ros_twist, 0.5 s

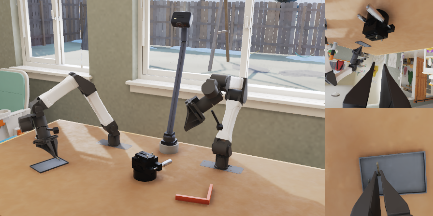R 394 -410 47, 8 34 -94, 98 -21 0, 8. L 248 187 235, 36 -71 -60, 89 45 0, 17. Camera 1555 667 728, -87 -40 -28, -42 91 2

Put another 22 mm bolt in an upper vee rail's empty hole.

right_twist: {linear: {x: 0.020, y: 0.077, z: 0.027}, angular: {x: -0.29, y: -0.07, z: 0.47}}
right_gripper: {position: 0.003}
left_twist: {linear: {x: 0.000, y: 0.000, z: 0.000}, angular: {x: 0.00, y: 0.00, z: 0.00}}
left_gripper: {position: 0.017}
